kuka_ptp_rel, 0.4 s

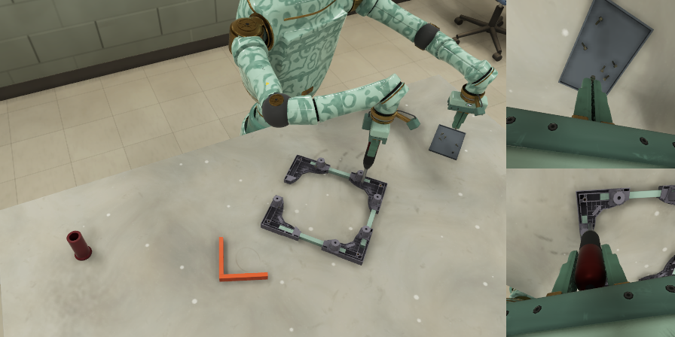R joints 95 27 -72 86 130 -131 -112, 562 -140 177, -1 -1 -100, 60 -80 0, 32. L joints 74 32 -53 70 104 -125 -163, 615 278 65, 0 -1 -100, -81 -58 1, 2. Torso joints 236. Base. Camera 1024 -966 1086, -51 42 -75, 63 78 0

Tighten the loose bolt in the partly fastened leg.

R: GRIP(0.0)
L: PTP_REL {A1 0.12, A2 -0.01, A3 -0.01, A4 -0.04, A5 0.12, A6 -0.12, A7 0.06}
L: GRIP(0.0)
